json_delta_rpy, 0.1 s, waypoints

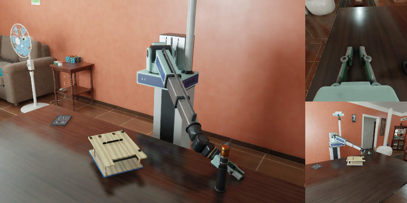R 542 765 17, -2 90 -43, 100 3 0, 19. Base. Camera 1731 1055 792, -78 -52 -35, -56 83 3

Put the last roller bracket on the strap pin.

{"arm": {"position": {"x": 2.9, "y": -7.0, "z": 11.3}, "rotation": {"roll": -0.1, "pitch": 0.1, "yaw": 0.0}, "grip": 0.01}, "base": {"forward": 0.1, "left": 0.4, "turn_left": 0.0}}
